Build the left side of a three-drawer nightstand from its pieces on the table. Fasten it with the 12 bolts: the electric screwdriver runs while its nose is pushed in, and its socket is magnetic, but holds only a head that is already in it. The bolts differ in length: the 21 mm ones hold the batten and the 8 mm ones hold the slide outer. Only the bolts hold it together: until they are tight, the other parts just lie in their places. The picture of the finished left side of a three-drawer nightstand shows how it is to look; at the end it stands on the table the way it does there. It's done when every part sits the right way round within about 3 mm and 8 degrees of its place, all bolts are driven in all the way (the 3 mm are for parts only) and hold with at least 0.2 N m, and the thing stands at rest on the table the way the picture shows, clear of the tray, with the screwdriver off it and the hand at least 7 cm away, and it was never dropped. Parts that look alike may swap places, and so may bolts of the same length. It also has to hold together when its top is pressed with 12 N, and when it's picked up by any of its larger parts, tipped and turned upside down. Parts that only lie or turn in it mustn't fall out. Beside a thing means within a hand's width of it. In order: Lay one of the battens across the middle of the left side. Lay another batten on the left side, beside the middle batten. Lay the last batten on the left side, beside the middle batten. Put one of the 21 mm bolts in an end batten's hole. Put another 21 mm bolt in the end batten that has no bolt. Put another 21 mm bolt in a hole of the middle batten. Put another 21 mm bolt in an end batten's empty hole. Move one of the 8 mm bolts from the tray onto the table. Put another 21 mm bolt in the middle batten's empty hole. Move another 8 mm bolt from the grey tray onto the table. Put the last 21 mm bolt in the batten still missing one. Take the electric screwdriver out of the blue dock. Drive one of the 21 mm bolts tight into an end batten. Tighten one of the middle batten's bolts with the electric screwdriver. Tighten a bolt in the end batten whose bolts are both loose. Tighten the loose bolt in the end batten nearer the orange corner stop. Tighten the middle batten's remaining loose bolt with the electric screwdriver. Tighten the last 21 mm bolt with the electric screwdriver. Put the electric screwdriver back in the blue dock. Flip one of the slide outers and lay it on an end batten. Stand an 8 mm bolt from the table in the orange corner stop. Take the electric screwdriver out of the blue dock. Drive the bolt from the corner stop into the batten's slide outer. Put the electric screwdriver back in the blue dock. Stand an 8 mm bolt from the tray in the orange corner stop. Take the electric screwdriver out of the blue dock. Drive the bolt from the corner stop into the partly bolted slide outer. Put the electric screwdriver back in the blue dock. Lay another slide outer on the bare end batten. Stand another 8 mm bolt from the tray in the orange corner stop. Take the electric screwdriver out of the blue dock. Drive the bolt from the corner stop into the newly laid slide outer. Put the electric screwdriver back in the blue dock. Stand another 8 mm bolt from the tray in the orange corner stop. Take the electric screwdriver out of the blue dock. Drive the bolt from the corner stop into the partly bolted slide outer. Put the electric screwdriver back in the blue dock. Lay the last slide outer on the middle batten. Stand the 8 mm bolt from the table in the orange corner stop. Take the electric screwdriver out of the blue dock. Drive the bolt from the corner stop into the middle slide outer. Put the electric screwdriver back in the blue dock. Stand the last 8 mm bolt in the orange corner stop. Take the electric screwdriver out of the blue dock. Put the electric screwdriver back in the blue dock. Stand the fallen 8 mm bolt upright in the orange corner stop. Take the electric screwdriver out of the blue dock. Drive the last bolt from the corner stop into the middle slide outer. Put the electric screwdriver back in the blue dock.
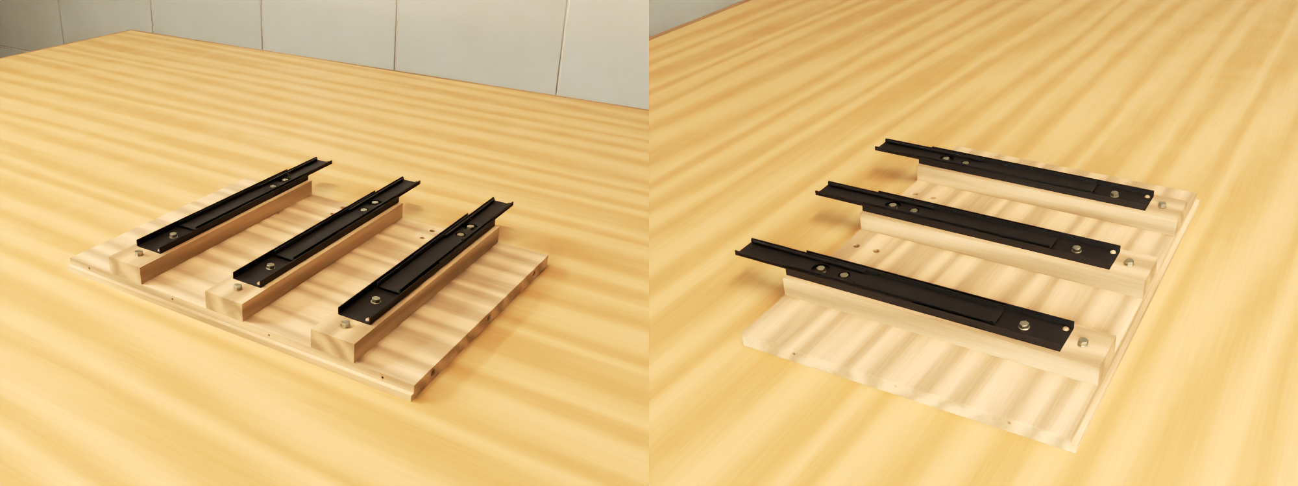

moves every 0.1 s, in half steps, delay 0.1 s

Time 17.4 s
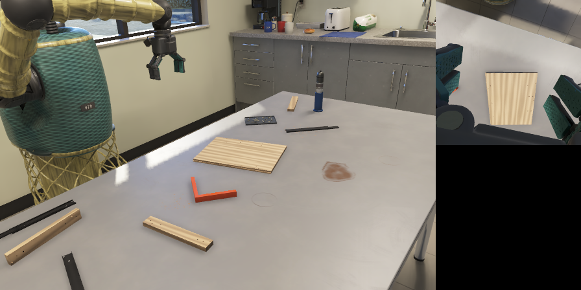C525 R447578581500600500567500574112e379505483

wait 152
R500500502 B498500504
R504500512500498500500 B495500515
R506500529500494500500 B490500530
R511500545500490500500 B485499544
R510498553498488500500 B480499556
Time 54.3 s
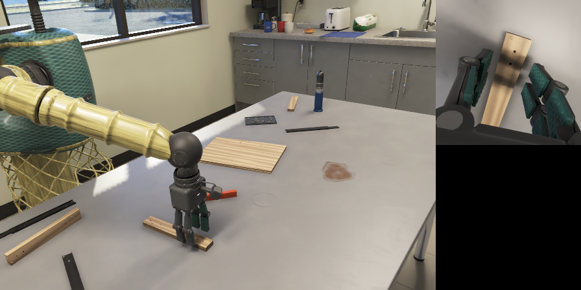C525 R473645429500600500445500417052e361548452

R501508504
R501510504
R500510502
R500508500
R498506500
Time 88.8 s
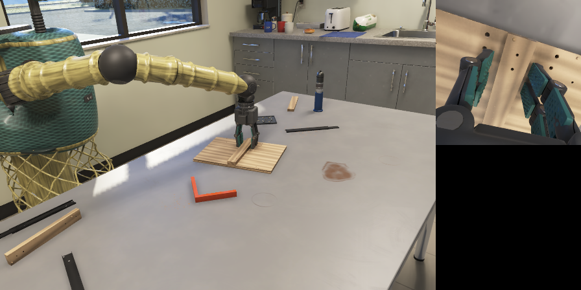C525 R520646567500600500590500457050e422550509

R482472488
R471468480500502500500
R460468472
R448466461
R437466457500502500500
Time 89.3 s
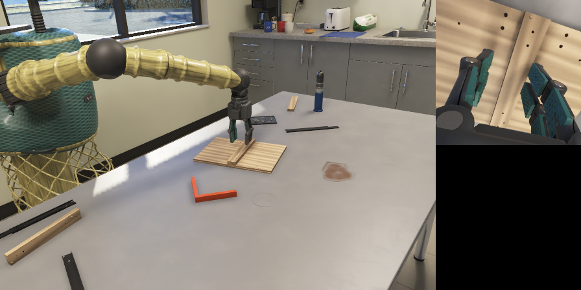C525 R511638560500600500590500457050e414543499

R428472450
R423478444
R421484441500502502500
R417486441
R414488440500502502500
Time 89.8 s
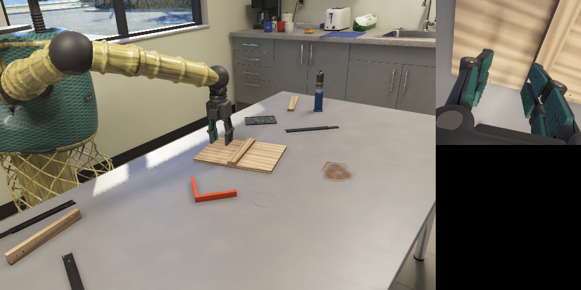C525 R490632545501600500589499455050e396535480

R416488439500502502504
R416494439
R416498439498502502496
R416498439
R414498438500502502500
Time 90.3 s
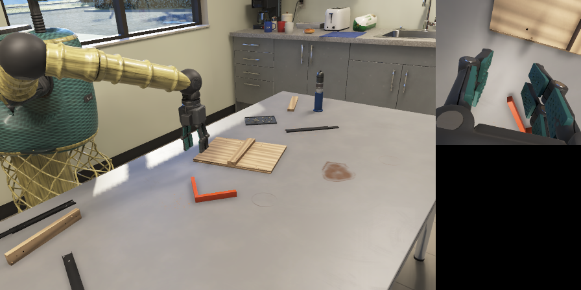C525 R469630530501600500589499454050e378534466

R414496436
R416492435500502502500
R416494439
R413494444498502502500
R413496442498502502504
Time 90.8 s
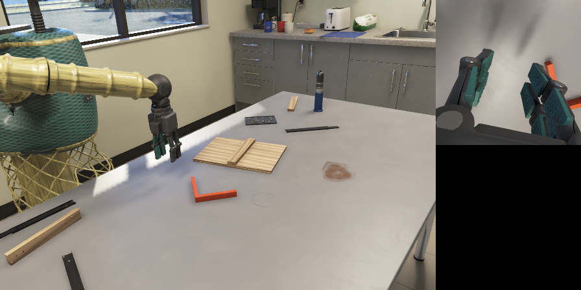C525 R444629511501600500588499452050e345538449

R414498438
R412500436500502502500e386556466
R410500438
R410504436498502502500
R412506436
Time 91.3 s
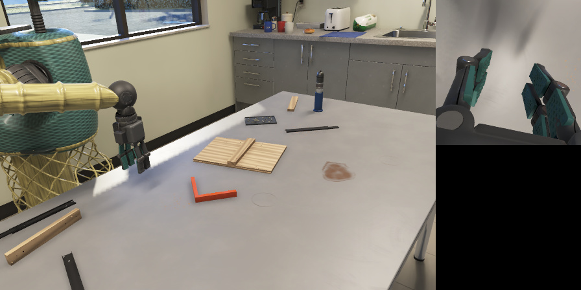C525 R419628494501600501587499451054e312554440

R414504436498502502500
R412504436498502502503
R414506440500502502503
R421510441498502502496
R422512438498502502500
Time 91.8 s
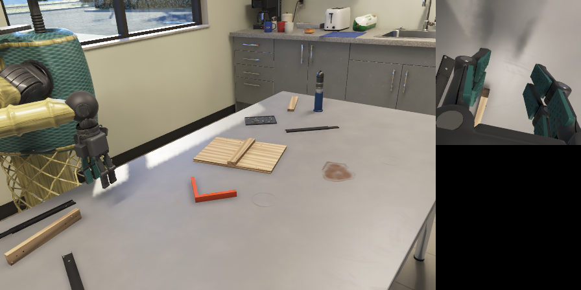C525 R399630478502600501586499450057e286576440

R422514437
R425514444498502502500e422578535
R433514453
R444514464498502502500
R455512470
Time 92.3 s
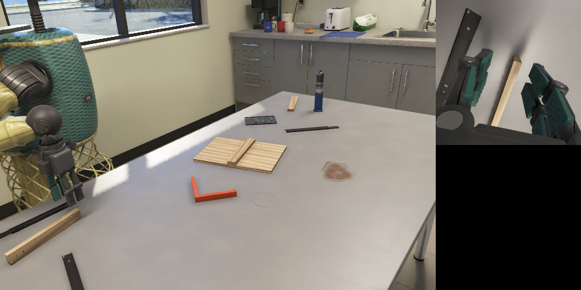C525 R378634462502600501585499448052e260603451

R469510478498502502500
R480508485e481502509
R489504492
R496500499
hold
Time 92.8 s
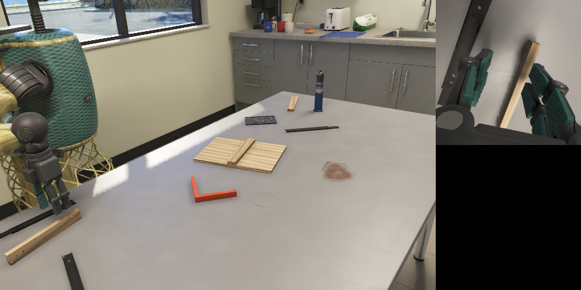C525 R372636459501600500585499447052e255606454

hold
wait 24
R500498502500500500490
R502500500
R505502495500500500481
R509504493
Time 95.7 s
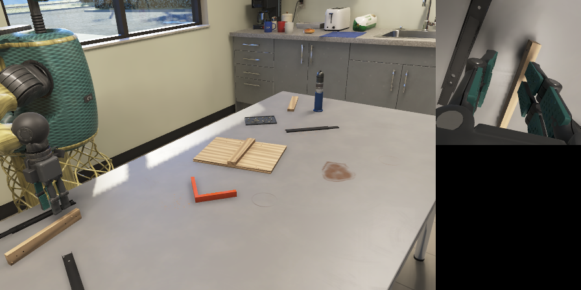C525 R373636458501600500585499447032e255606453

R515506490500500500496
R518508487
R518508485
R514508488
R511506492
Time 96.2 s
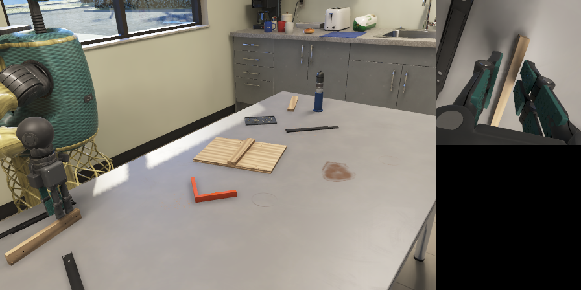C525 R377638454500600500585500447028e258603451

R506502497
hold
hold
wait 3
R500500502498500500503
R500502502498500500503
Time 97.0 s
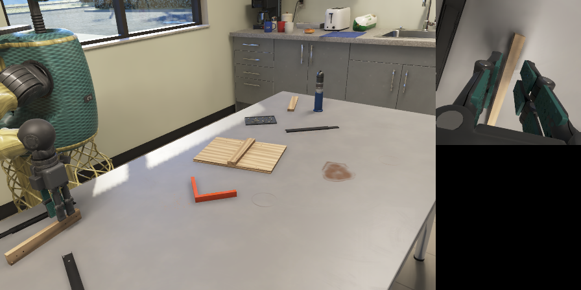C525 R378639454501600500585499447028e259602451

R500504500500500500495
R500506500
R500508500
R500508502
R500508502
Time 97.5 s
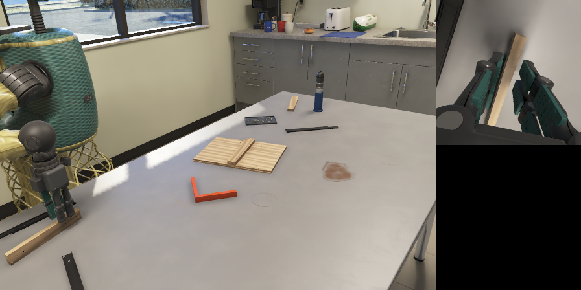C525 R378641454501600500585499447025e259602451

R502510502
R502510502500500500497
R500510502
R500510500
R500506500
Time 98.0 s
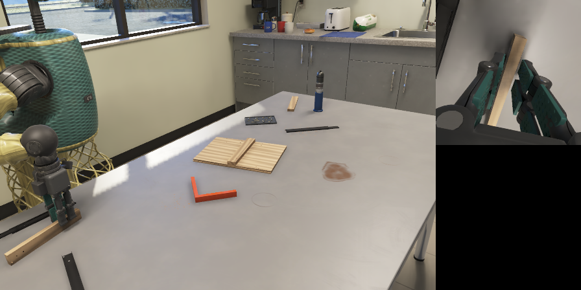C525 R378643454501600500585499447022e258602451

R500504502
hold
hold
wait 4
R496498503
R492498503
